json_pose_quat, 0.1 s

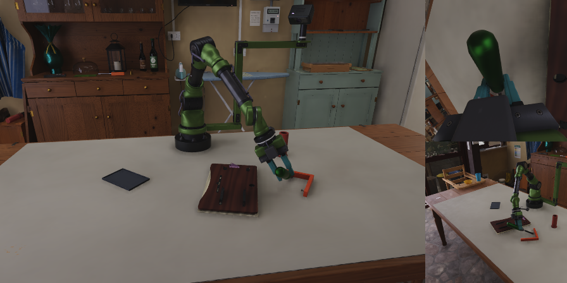R 465 264 69, 24 47 -85, -23 -82 -52, 33. Camera 1257 -93 507, -92 14 -36, 15 99 0
{"arm": {"position": [0.465, 0.264, 0.069], "rotation": [0.259, -0.951, 0.146, -0.086], "gripper": 0.033}}

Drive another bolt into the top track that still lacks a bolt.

{"arm": {"position": [0.463, 0.265, 0.070], "rotation": [0.259, -0.951, 0.146, -0.088], "gripper": 0.000}}
